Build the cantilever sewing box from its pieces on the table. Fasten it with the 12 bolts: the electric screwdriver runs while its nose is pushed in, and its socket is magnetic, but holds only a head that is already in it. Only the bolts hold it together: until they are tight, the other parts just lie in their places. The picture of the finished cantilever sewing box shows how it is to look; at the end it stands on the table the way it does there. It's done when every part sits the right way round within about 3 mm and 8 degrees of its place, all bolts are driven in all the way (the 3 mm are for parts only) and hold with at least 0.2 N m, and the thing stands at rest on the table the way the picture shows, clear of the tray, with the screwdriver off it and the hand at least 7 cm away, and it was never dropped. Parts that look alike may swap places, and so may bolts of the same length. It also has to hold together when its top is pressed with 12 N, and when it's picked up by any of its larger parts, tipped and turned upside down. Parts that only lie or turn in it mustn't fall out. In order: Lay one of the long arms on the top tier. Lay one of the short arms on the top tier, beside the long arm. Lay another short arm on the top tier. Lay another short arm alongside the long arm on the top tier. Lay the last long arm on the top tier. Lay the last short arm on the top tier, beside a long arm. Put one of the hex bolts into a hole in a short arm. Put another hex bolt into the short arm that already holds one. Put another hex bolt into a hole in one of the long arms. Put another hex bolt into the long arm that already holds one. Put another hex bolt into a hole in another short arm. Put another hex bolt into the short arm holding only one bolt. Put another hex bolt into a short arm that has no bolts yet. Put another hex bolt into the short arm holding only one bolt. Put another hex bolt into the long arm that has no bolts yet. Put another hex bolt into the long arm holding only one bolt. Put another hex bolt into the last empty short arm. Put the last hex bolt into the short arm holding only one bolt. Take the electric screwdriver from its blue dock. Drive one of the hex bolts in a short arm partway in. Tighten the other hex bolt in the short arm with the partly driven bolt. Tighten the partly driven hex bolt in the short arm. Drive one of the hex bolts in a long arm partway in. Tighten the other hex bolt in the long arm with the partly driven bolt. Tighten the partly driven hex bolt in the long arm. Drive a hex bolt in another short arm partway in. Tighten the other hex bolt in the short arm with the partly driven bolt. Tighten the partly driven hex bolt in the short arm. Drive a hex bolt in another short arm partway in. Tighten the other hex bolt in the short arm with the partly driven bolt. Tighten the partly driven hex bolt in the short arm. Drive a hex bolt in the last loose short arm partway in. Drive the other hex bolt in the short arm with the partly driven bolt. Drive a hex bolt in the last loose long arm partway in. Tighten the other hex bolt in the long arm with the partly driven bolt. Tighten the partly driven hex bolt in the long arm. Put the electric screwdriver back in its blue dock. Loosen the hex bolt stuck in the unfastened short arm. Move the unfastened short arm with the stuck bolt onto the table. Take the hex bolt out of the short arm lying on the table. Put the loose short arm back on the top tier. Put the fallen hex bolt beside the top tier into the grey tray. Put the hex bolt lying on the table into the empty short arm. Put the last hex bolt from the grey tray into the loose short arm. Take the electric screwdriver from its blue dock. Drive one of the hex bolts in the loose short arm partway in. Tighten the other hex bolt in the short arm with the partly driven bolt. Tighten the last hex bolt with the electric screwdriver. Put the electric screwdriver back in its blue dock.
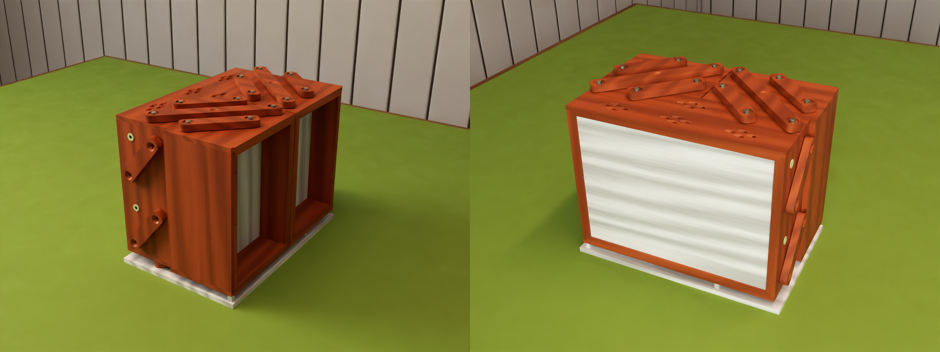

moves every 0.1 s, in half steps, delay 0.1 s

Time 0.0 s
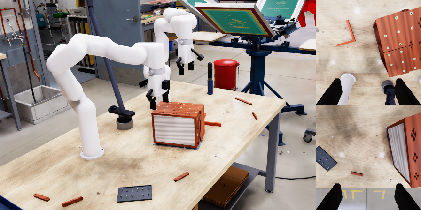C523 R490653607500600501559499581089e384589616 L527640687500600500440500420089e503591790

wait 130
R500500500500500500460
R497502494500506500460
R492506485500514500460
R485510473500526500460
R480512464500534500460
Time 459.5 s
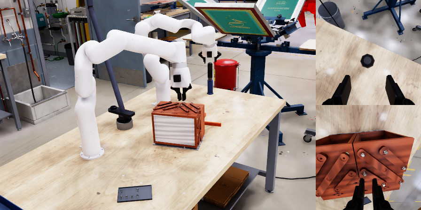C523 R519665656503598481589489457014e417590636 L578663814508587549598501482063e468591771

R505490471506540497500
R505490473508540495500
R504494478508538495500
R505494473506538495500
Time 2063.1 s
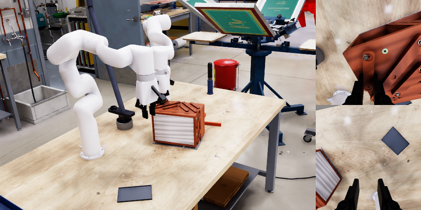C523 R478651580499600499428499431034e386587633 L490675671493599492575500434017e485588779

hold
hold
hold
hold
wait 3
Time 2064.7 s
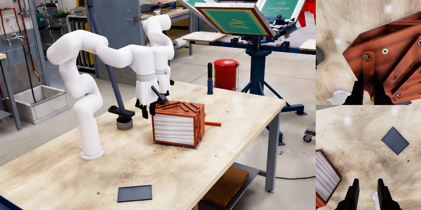C523 R478651580499600499428499431034e386587633 L490675671493599492575500434017e485588779

hold
hold
hold
hold
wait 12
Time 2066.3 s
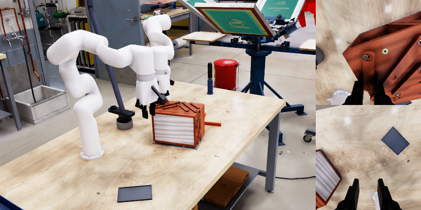C523 R478651580499600499428499431034e386587633 L490675671493599492575500434017e485588779

hold
hold
hold
hold
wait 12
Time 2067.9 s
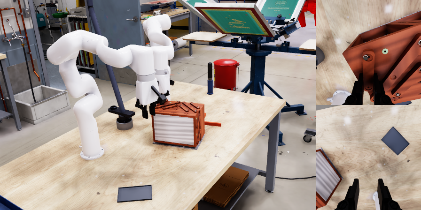C523 R478651580499600499428499431034e386587633 L490675671493599492575500434017e485588779

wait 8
L500496500
L500492500
L500488498
L500488500
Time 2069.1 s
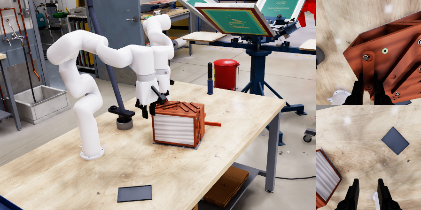C523 R478651580499600499428499431034e386587633 L490674671493599492575500434017e485588779

L500488500
L500490500
L500490500
L500490500
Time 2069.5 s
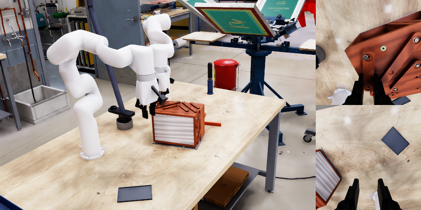C523 R478651580499600499428499431034e386587633 L490672671493599492575500434017e484588780

hold
hold
hold
hold
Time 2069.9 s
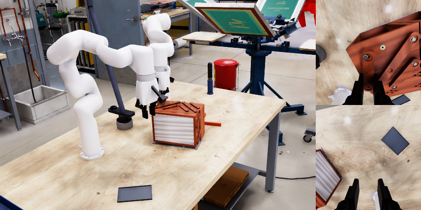C523 R478651580499600499428499431034e386587633 L490671671493599492575500434017e484588780

hold
hold
hold
hold
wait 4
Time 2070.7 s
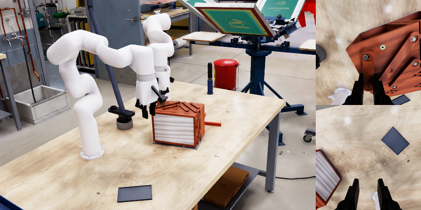C523 R478651580499600499428499431034e386587633 L490671671493599492575500434017e484588780

hold
hold
hold
hold
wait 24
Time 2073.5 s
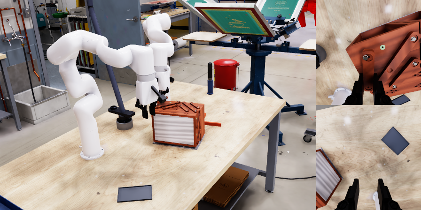C523 R478651580499600499428499431034e386587633 L490671671493599492575500434017e484588780

hold
hold
hold
hold
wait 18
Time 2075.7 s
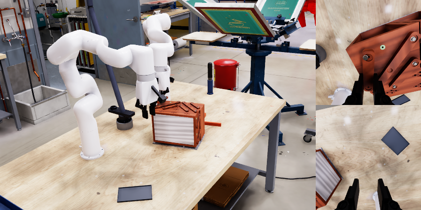C523 R478651580499600499428499431034e386587633 L490671671493599492575500434017e484588780

hold
hold
hold
hold
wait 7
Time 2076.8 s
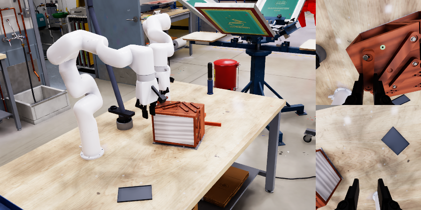C523 R478651580499600499428499431034e386587633 L490671671493599492575500434017e484588780

hold
hold
hold
hold
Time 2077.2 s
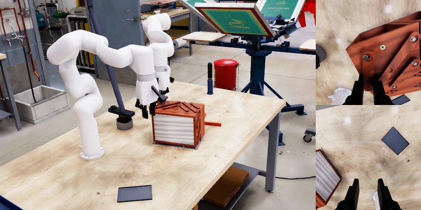C523 R478651580499600499428499431034e386587633 L490671671493599492575500434017e484588780

hold
hold
hold
hold
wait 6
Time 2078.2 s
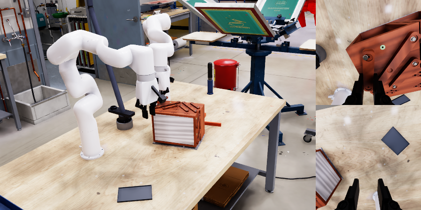C523 R478651580499600499428499431034e386587633 L490671671493599492575500434017e484588780

hold
hold
hold
L500496500
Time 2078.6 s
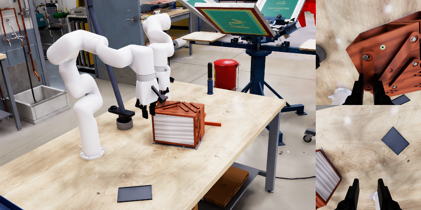C523 R478651580499600499428499431034e386587633 L490671671493599492575500434017e484588780

L500490500
L502480498
L508474497500498500500
L526466496502496500500
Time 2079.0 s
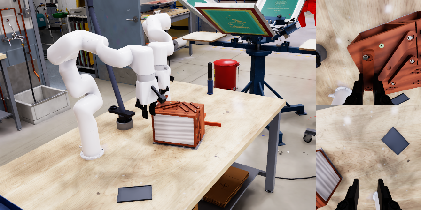C523 R478651580499600499428499431034e386587633 L490668670493599492575500434017e484589781

L555462491502492500500
L583462490502488500500
L602472496502484500500
L605484508502482500500
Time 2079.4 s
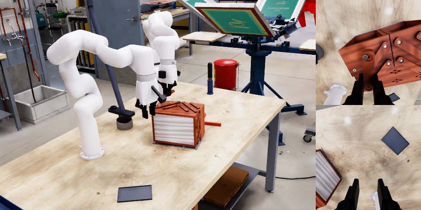C523 R478651580499600499428499431034e386587633 L502661669493599492579501439017e485588779

L609500526502482498500
L604512540500484498500
L601520549500486498500
L595524551502486500500
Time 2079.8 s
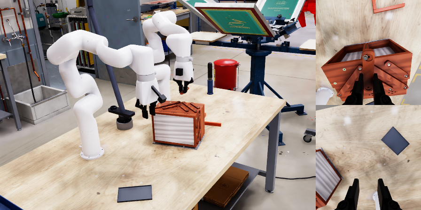C523 R478651580499600499428499431034e386587633 L524661675495600492586501449017e485588777

L592526555502486498500
L592530559502484498500
L590528560500486498500
L590528560500486500500
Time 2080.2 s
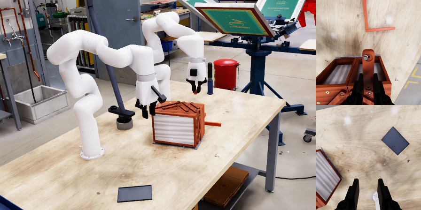C523 R478651580499600499428499431034e386587633 L543666686496600493591500458017e485588778

L589530564502486500500
L584530562502486498500
L587534566502486498500
L585534566500486500500
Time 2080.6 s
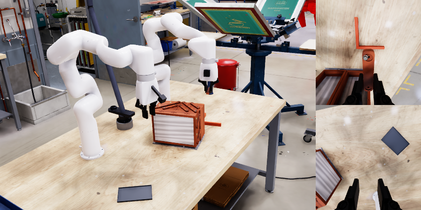C523 R478651580499600499428499431034e386587633 L561673699497600493594501467017e487587776

L585536566502486500500
L581538567502486498500
L577542567502486498500
L575546573500486498500
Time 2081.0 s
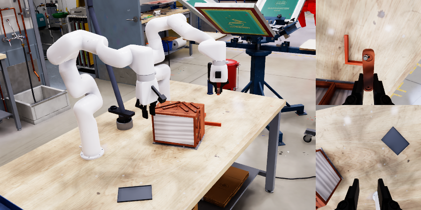C523 R478651580499600499428499431034e386587633 L578680713498600494597501476017e492587771

L569550570500486498500
L559556571502486498500
L549568576502486500500
L533578575502486500500
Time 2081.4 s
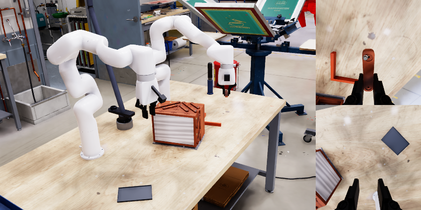C523 R478651580499600499428499431034e386587633 L592691728498600494599501486016e500587765

L519588569500486498500
L510590561500488498500
L505594552502492498500
L503582534502494498500
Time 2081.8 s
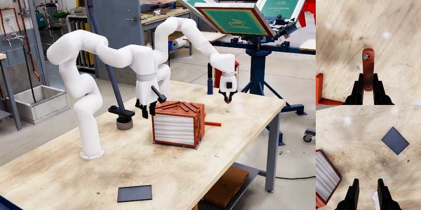C523 R478651580499600499428499431034e386587633 L596709742499600494600501495016e509588759

L500564516
L498538504
L498516498
hold
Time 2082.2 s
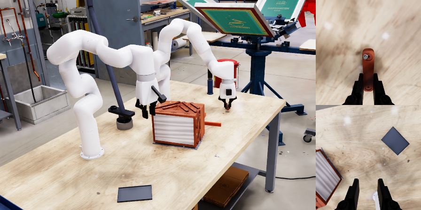C523 R478651580499600499428499431034e386587633 L596720745499600495600500497016e517591754

hold
L500500498
hold
hold
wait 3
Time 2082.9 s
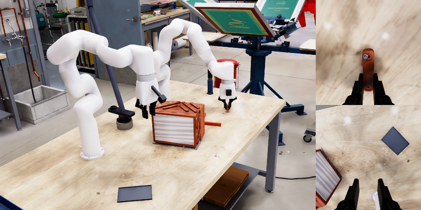C523 R478651580499600499428499431034e386587633 L596720745500600495600500497016e518592753

hold
hold
hold
hold
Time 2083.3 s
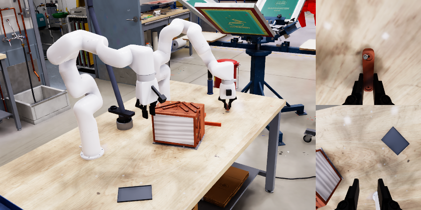C523 R478651580499600499428499431034e386587633 L596720745500600495600500497016e518592753

hold
hold
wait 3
L500504500
L502510500
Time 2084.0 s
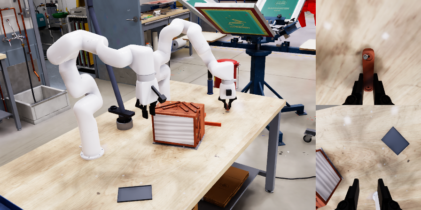C523 R478651580499600499428499431034e386587633 L596720745500600495600500497016e518592753

L502512500
L502510500
L500508500
L498508500
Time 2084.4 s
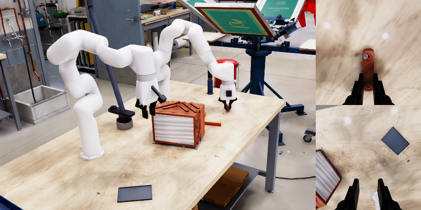C523 R478651580499600499428499431034e386587633 L597722745500600495600500497016e519592752

L498506500
L498506500
L500500500
hold
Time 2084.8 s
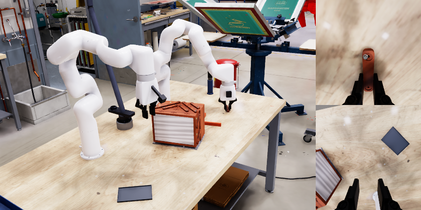C523 R478651580499600499428499431034e386587633 L597723745500600495600500497016e520593752

hold
hold
hold
hold
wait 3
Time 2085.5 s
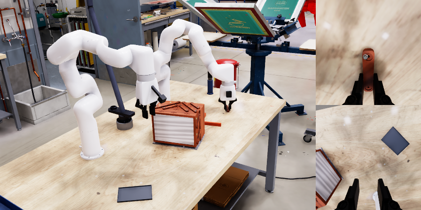C523 R478651580499600499428499431034e386587633 L597723745500600495600500497016e520593752

hold
hold
hold
hold
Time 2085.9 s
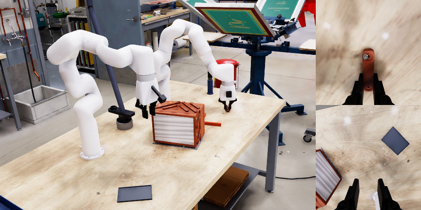C523 R478651580499600499428499431034e386587633 L597723745500600495600500497016e520593752

hold
hold
hold
hold
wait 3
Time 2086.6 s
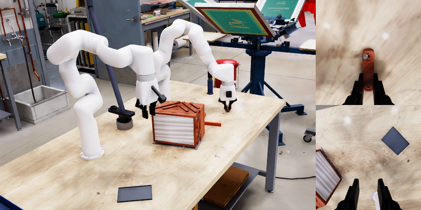C523 R478651580499600499428499431034e386587633 L597723745500600495600500497016e520593752

hold
hold
hold
hold
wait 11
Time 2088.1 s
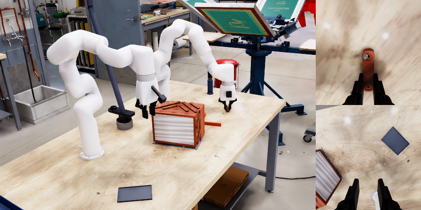C523 R478651580499600499428499431034e386587633 L597723745500600495600500497016e520593752

hold
hold
hold
hold
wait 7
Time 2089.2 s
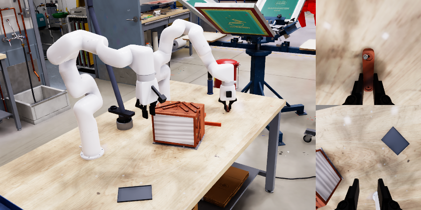C523 R478651580499600499428499431034e386587633 L597723745500600495600500497016e520593752

hold
hold
hold
hold
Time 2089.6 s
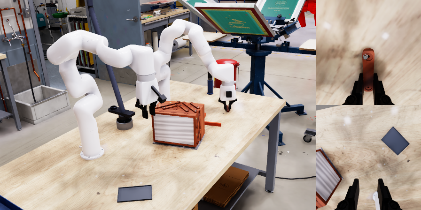C523 R478651580499600499428499431034e386587633 L597723745500600495600500497016e520593752

hold
hold
hold
hold
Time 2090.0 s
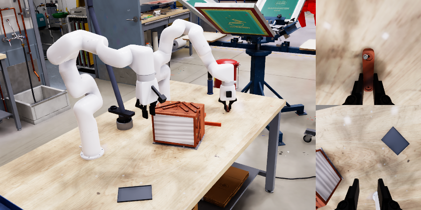C523 R478651580499600499428499431034e386587633 L597723745500600495600500497016e520593752

hold
hold
L500500500500500500507
hold
hold
